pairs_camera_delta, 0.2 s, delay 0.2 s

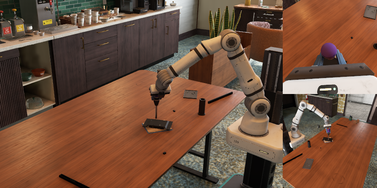R 89 21 1901, -16 48 86, 97 -10 23, 37. Base. Camera 930, 0 -92 -39

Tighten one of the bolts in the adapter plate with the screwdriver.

position x=+1 y=+7 z=+3 rotation rx=+0.1 ry=+0.0 rz=+0.0 grip=-36 | base forward=+0 left=+0 turn_left=+0.0
